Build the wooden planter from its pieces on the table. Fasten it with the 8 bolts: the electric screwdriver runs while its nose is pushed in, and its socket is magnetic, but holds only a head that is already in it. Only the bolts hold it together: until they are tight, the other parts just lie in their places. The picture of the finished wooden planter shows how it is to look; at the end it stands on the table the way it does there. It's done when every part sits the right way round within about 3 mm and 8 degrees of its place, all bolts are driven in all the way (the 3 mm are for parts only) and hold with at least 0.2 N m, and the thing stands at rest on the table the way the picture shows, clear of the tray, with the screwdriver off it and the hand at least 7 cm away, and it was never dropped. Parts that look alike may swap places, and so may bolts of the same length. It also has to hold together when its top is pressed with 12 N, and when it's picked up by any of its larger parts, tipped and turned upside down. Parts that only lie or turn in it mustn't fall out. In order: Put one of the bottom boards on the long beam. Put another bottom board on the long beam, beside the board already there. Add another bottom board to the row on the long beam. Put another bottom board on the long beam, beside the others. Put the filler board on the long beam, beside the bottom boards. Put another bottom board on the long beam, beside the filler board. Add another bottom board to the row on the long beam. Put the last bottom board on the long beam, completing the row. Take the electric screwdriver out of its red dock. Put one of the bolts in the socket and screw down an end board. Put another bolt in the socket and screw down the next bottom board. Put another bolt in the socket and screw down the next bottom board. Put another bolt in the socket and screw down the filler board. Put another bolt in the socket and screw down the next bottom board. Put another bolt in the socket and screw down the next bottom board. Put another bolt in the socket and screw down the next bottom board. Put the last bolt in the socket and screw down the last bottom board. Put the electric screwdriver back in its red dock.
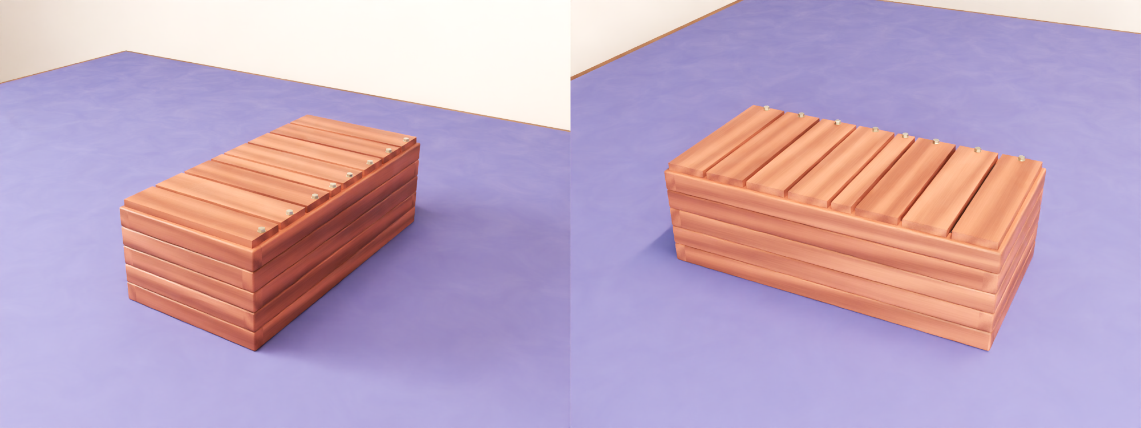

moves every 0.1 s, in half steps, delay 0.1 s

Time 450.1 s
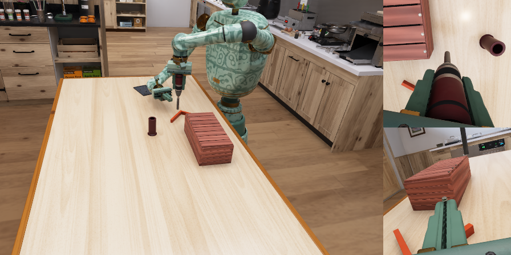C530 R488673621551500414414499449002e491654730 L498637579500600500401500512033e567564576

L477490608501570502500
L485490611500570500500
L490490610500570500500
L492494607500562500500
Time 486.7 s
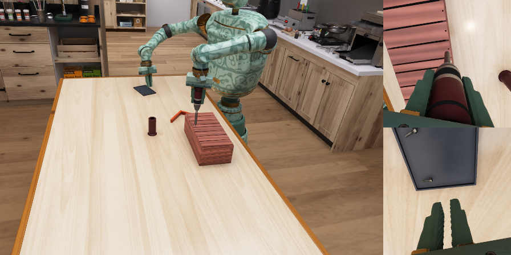C530 R448688696517596476581500559010e470613772 L522639546499600500401499513033e589568565

R484502529520540503500
R484502529517538502500
R485502531517538502500
R483504532518540504503
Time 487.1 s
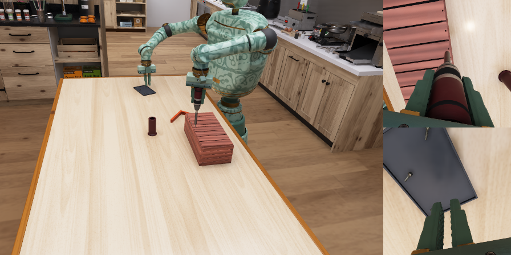C530 R444689703510598486595494532010e470612773 L522639546499600500401499513033e589568565

R483502532516540505500
R482504535516538505497
R474512548515536506500
R471524555513530507500
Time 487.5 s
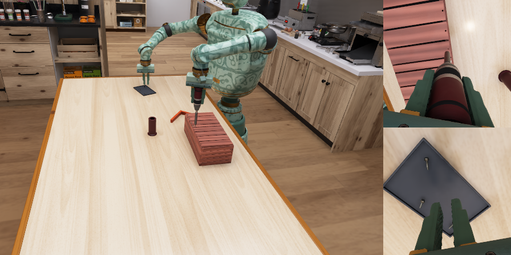C530 R441689709505600495600495506011e470612773 L522639546499600500401499513033e589568565

R479532541507516505500
R491532521
R499520507500500500500
hold
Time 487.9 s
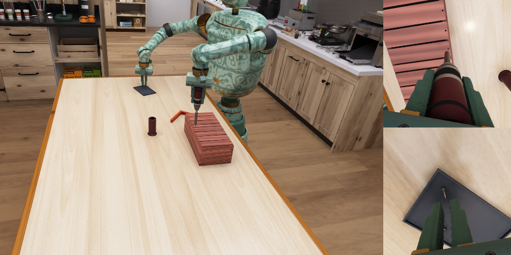C530 R436695717502600500600498491010e471613774 L522639546499600500401499513033e589568565

hold
R500498500
hold
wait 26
R502504504500502500500 L499500498
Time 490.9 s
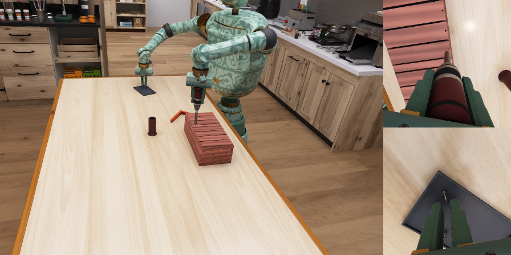C530 R436696718502600500600498492010e471613774 L522639546499600500401499513033e589568565

R502512508 L497502495
R501516506 L498504496
R499512503 L500506500
R501508502 L501506502
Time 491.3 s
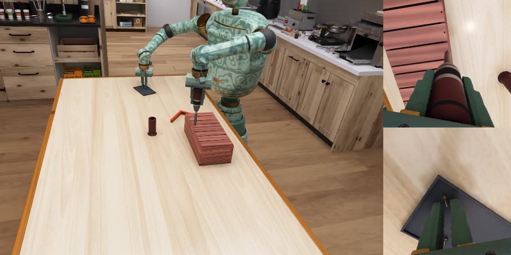C530 R437699718502600500600498491010e472614774 L521641545499600500401499513033e588568565

L501506502
L501506502
L500506500
L502504499
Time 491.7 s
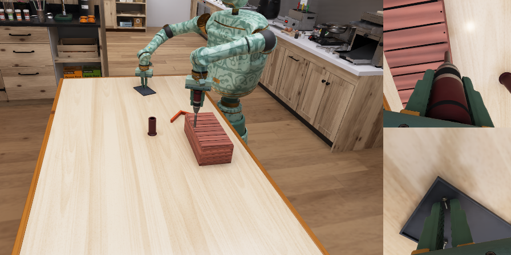C530 R437700719502600500600498491010e472614774 L521643545499600500401499513033e588569565

L503502501
L501502502
R501498502
hold
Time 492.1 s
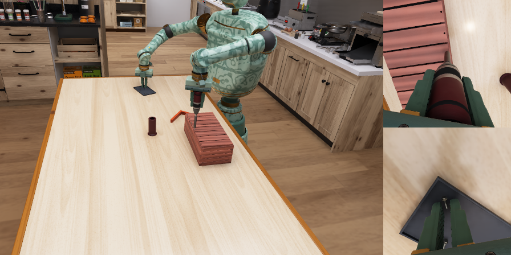C530 R437700719502600500600498491010e472614774 L521644545499600500401499513033e588570565

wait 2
R500500500500500500497
hold
R500498500500500500507
R501498502500500500497 L503496501
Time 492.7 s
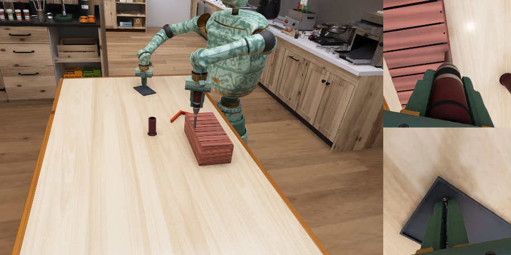C530 R436700719502600500600498491004e472614774 L521644545499600500401499513033e588570565

R501498502500500500497
hold
hold
hold
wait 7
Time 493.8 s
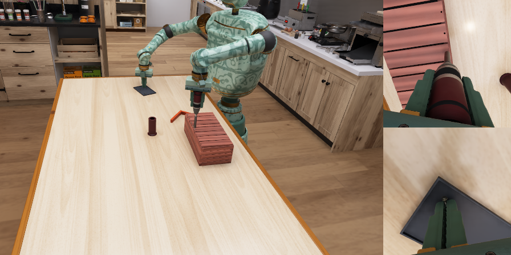C530 R436699719502600500600498491002e472614774 L521644545499600500401499513033e588570565

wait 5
R503486496 L500500500
R505464493 L500504500
R516456471495490498500 L501508502
R530462443488472495500 L501508502
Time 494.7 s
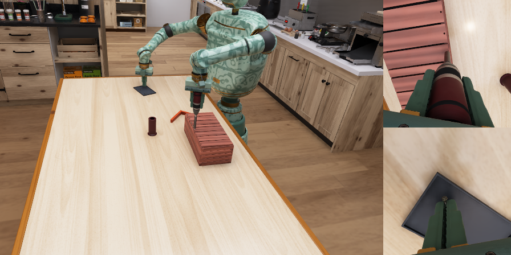C530 R437695717502600500600498491002e472613775 L521645545499600500401499513033e587570565

R539476429480450493500 L501508502
R539484429472430490500 L500510500
R536490432467422493500 L500508500
R534492433464420497500
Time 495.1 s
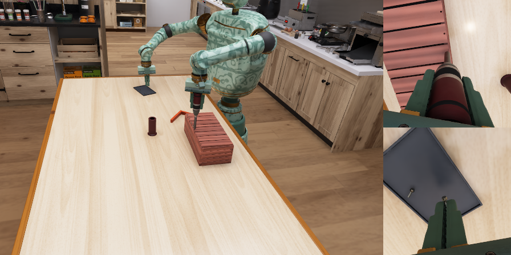C530 R445690703511598486594494532002e470613773 L521646545499600500401499513033e587571565

R536490432460422501500
R534488433456424503500e497506490 L500508500
R535488435452424508500
R534488436452428512500
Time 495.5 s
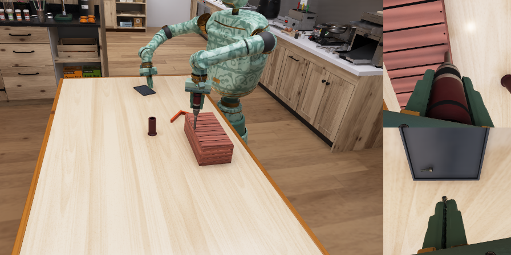C530 R452688688523592467561513578002e470615770 L521646545499600500401499513033e587571565

R535490435448428517500
R533488434445432521500 L502508499
R533488434444436523500
R534486433442438527500
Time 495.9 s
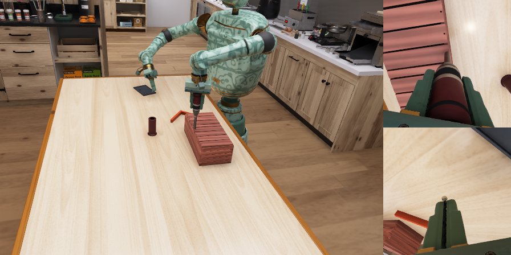C530 R459686674533579449513550586002e470620767 L521646545499600500401499513033e587571565

R535486435440442533500
R534486438439446535500
R534486438438450536500
R533486439436454537500 L500508500
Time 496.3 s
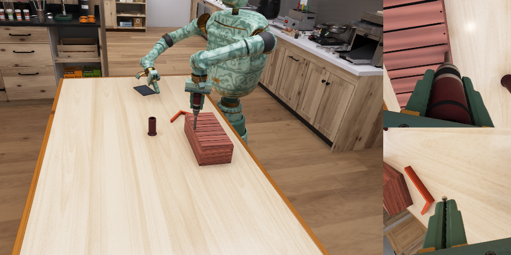C530 R468682658542560432461579547002e472629760 L521646545499600500401499513033e587571564

R534486438432458542500
R533486439431462545500
R533486439432466546500 L502508499
R533484439430472547500
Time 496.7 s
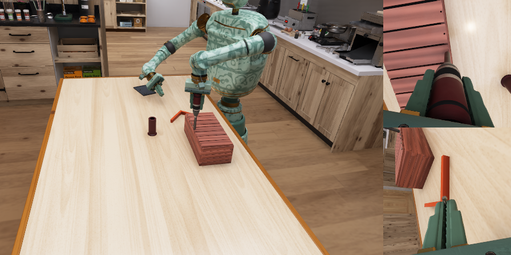C530 R474679647547541422433575499002e476637755 L521646545499600500401499513033e587571565

R529486448437480543500
R522490461452488533500
R517492468462492527500
R516492471464492526500 L500508500
